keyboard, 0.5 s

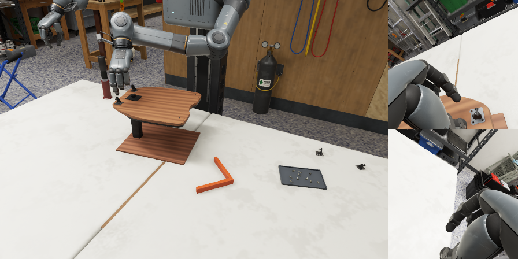R -629 353 1250, 0 100 0, -67 0 -74, 12, tips 17 26 123, 25 67 125, 6 44 75, -13 40 67. L -254 405 896, 2 100 0, -5 0 100, 13, tips 17 -26 123, 25 -67 125, 6 -44 75, -13 -40 66. Base. Camera 1406, 1 54 84, 100 -2 0

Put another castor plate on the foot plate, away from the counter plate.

L> d26 r16 s7 e5 x1
